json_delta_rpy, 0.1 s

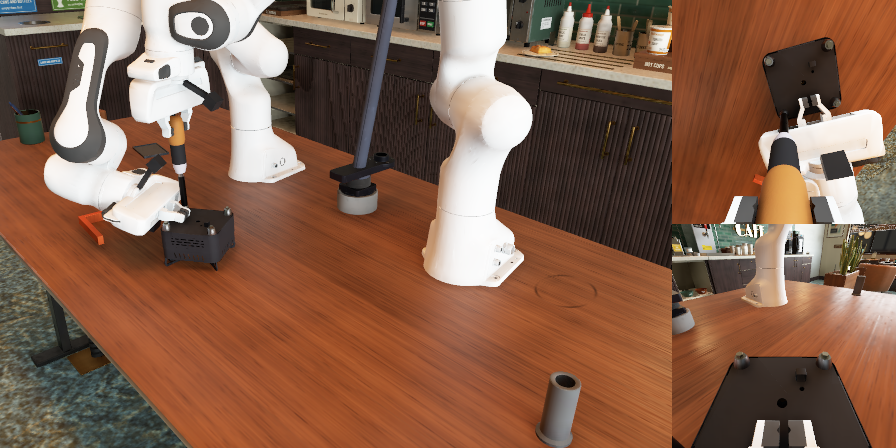R 451 -55 854, -59 77 -25, 79 61 0, 5. L 421 -96 1022, 1 -3 -100, 92 39 0, 34. Camera 975 980 1368, -61 -66 -43, -74 67 1

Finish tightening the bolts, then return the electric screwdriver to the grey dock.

{"right": {"grip": 0.10}, "left": {"position": {"x": 0.3, "y": 0.2, "z": 0.0}, "grip": 0.35}}
